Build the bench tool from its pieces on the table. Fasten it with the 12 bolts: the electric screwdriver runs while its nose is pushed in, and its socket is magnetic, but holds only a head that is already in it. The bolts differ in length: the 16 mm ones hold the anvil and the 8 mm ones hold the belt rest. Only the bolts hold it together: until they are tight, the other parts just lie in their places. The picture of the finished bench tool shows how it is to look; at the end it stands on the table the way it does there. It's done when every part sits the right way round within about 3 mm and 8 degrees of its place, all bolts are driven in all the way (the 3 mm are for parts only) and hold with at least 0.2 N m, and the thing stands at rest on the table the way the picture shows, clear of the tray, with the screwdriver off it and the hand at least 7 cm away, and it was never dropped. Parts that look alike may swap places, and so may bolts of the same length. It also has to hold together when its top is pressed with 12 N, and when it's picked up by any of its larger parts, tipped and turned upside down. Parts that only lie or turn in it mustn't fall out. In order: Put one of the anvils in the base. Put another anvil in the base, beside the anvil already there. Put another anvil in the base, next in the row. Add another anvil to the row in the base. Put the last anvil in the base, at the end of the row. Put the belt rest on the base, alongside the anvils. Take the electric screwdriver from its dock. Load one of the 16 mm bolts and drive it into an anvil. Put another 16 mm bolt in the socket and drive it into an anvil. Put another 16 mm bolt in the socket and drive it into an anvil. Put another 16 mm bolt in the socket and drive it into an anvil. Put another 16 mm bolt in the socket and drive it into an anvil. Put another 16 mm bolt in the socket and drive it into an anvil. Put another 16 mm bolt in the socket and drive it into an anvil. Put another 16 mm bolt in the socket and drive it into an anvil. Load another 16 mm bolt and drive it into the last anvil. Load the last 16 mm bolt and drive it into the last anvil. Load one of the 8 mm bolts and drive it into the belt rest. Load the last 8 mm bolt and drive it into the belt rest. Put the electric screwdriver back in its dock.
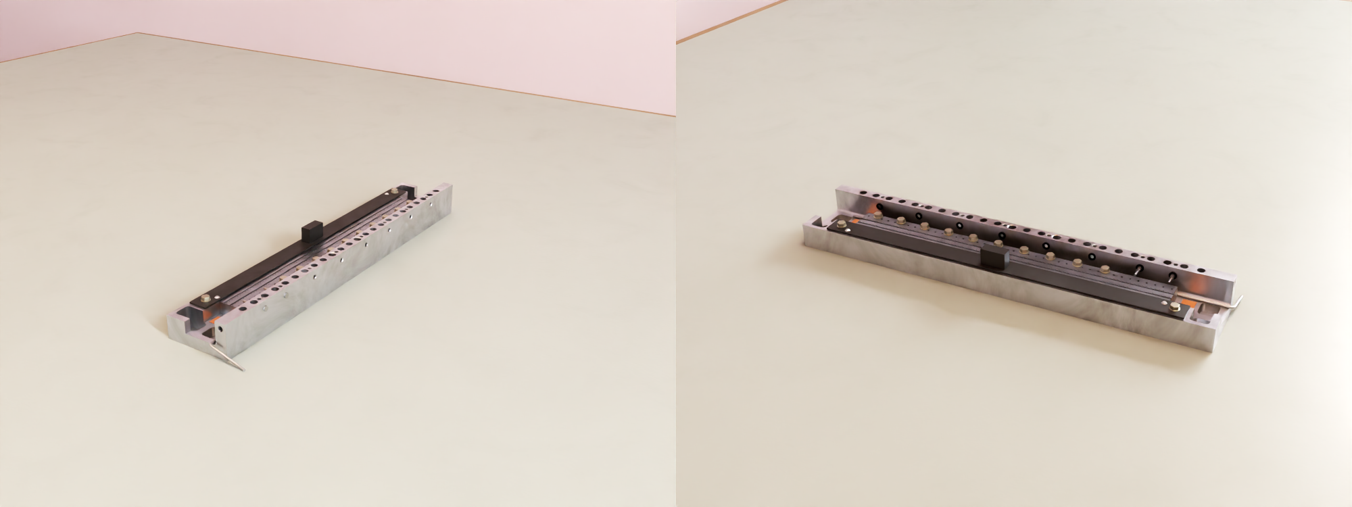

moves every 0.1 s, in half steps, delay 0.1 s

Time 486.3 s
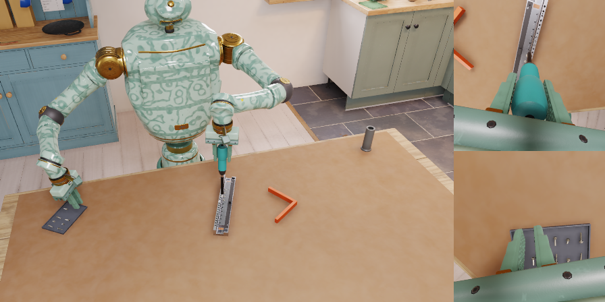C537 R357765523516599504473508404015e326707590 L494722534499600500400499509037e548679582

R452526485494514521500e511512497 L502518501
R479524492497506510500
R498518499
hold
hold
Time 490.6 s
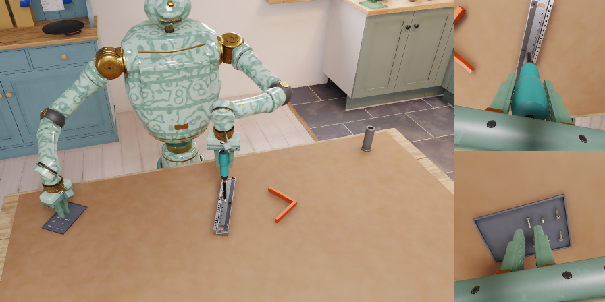C537 R346771518500600500463500407015e328709589 L495727533500600500400500509037e548682582

L492504500
L492506500
L496506501
L499504502
L499502502
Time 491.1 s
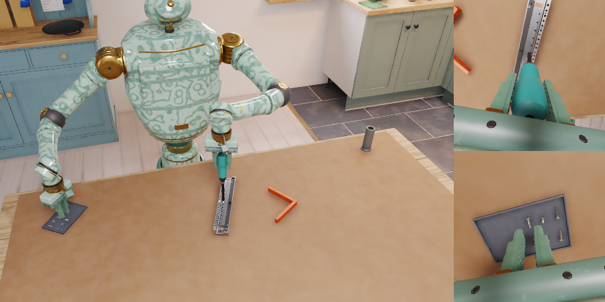C537 R346771518500600500463500407015e328709589 L493729533500600500400500509037e546683582

L499502502
L499502502
L499502502
L499502502
L500502500
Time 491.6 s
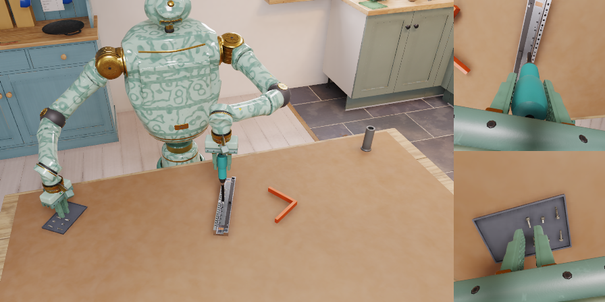C537 R346771518500600500463500407015e328709589 L493730533500600500400500509037e546684582

L500502500
L500504500
hold
hold
hold
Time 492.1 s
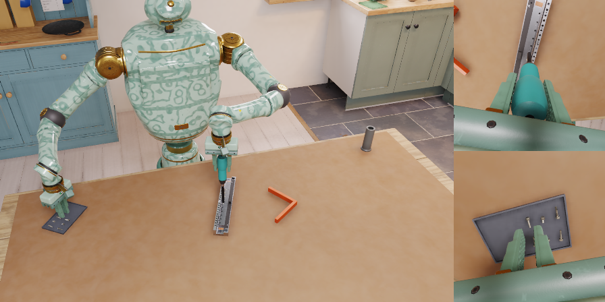C537 R346771518500600500463500407015e328709589 L493732533500600500400500509037e546685582

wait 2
R499502502500500500497 L499498502
R499508502 L499504502
R498514499 L499510502
R498520499 L500510500
R499522502500498500500 L502512501
R499520502 L502512501
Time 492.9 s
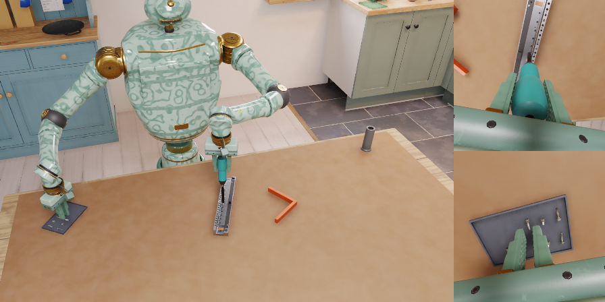C537 R345774518500600500463500407012e329710589 L493733533500600500400500509037e546686582

R500516500
R500510500
R501506498 L502510501
R500504500
R500502500
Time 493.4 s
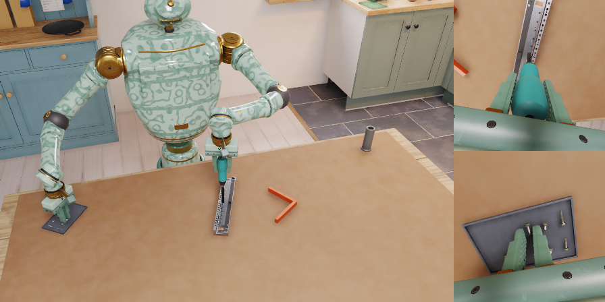C537 R345778519500600500463500407012e331712589 L493733533500600500400500510037e546686583

R502502501 L501510502
hold
R502502501500500500503
R502502501500500500503 L500508500
R502502501500500500495
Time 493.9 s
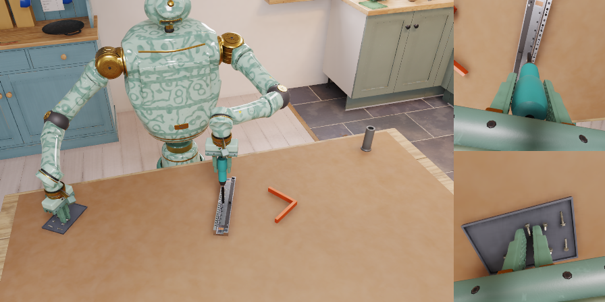C537 R345778518500600500463500407015e331712589 L493734533500600500400500509037e546686583

hold
L499508502
hold
L502510501
L502510501
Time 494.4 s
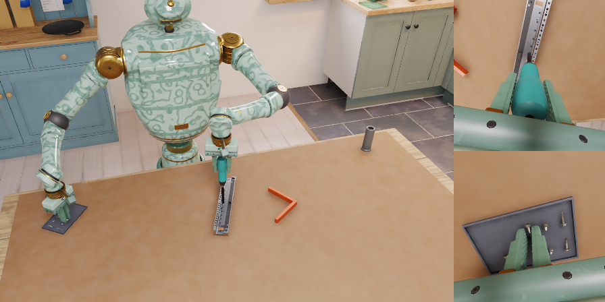C537 R345778519500600500463500407009e331712589 L493734534500600500400500509037e546686583

R501502498500500500503
R501502498500500500503
R500502500500500500497
hold
hold
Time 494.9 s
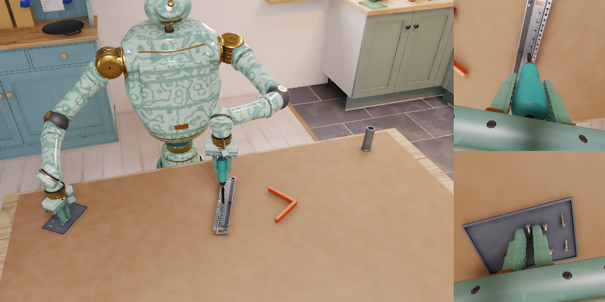C537 R345778519500600500463500407004e331712589 L493734533500600500400500509037e546687583

R501502498500500500497
hold
L500510500e496514501
hold
hold
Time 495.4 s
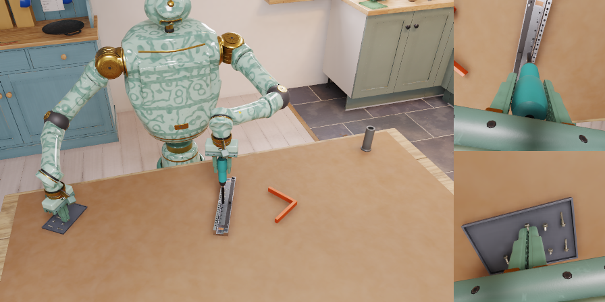C537 R345778518500600500464500407002e331712589 L493734533500600500400500509037e546687583

R500502500500500500504 L500510500
hold
hold
L501510502
hold
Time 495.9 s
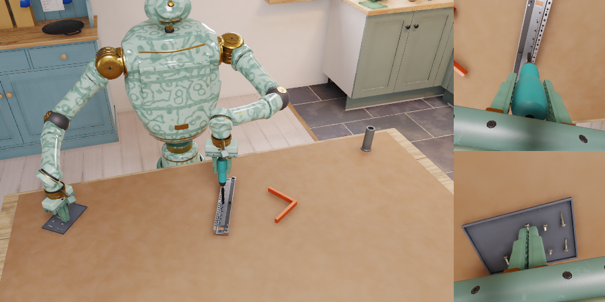C537 R345778518500600500464500407002e331712589 L493734533500600500400500509037e545688583

L499510502
hold
hold
hold
L501510502
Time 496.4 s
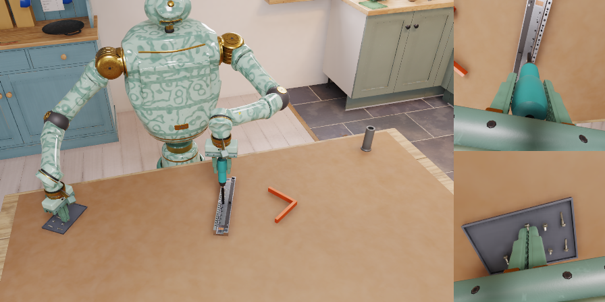C537 R345778518500600500463500407002e331712589 L493735533500600500400500509037e546688583

hold
hold
hold
hold
hold
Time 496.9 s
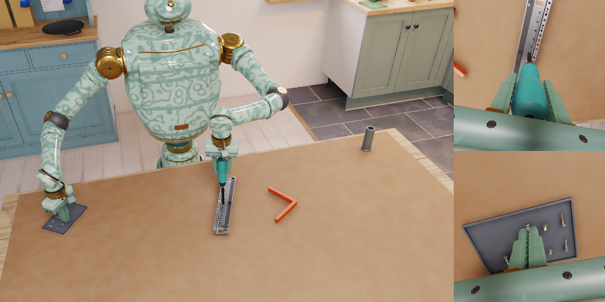C537 R345778518500600500463500407002e331712589 L493735534500600500400500509037e546688583

hold
hold
hold
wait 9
R500498500
R500488500 L499504502
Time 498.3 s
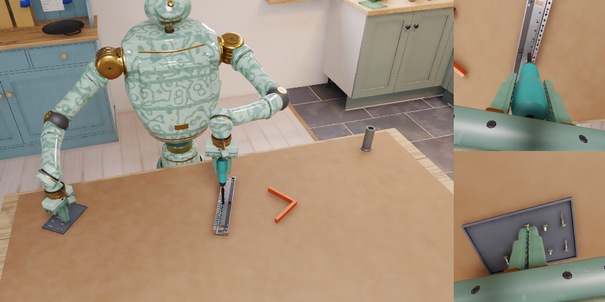C537 R345778518500600500463500407002e331712589 L493735534500600500400500509037e546688583

R500472500 L499500502
R504456501501500498500 L499494502
R517452507502496492500 L499482502
R547464517505486481500e493494504 L498458501
R577478529506478470500 L486436505499500504500
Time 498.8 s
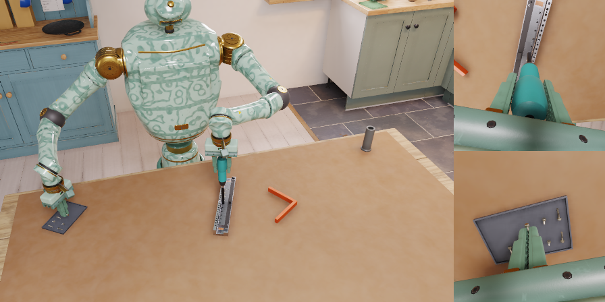C537 R347770519502600500464501407002e327708589 L493733533500600500400500509037e546687583

R592488535505476464500 L450446516496500515500
R597490538506476462500e513518512 L414466527494500523500
R598496536504474462500 L396482534493502527500
R596500536502474461500 L393486538492502529500e474540497
R596500536501476459500 L393488536492500531500
